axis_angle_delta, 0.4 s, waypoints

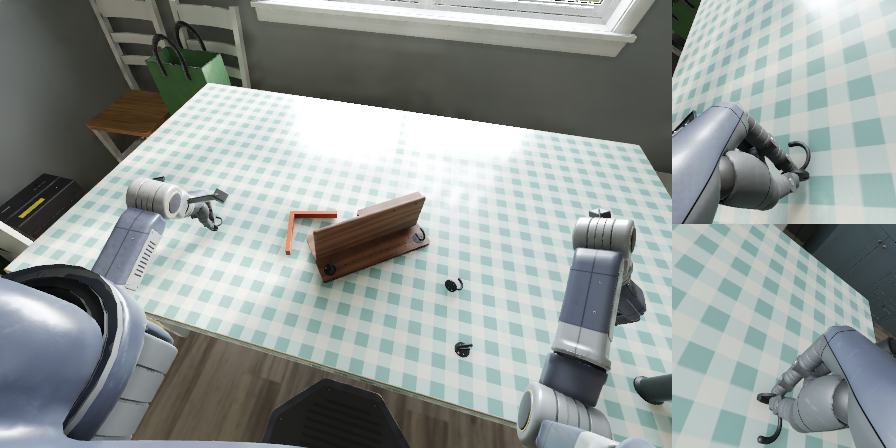R 457 -451 36, -1 0 -100, -19 -98 0, 0, tips 15 42 124, 17 52 126, 6 44 67, -9 41 60, -21 41 54. L 446 456 34, -5 -2 -100, -90 -43 5, 0, tips 14 -40 124, 17 -50 125, 7 -44 68, -10 -41 61, -21 -39 55. Base. Head 15 53. Camera 105 21 623, 58 16 -80, 26 -97 0

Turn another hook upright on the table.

right position: 0.2 -1.0 -0.2; rotation: 0.84 -0.04 0.55 31.1; thumb: 0.1 0.6 -0.2; index: 0.1 -0.4 -0.2; middle: 0.0 0.0 -0.1; ring: 0.0 0.0 0.0; little: 0.0 0.0 -0.1
left position: -0.2 -0.7 0.1; rotation: 0.39 -0.45 0.80 34.0; gripper: 0.0; thumb: 0.2 -0.5 -0.2; index: 0.1 0.5 -0.2; middle: 0.0 0.0 -0.2; ring: -0.1 -0.1 -0.2; little: 0.0 -0.1 -0.1
base: 0.0 0.0 0.0
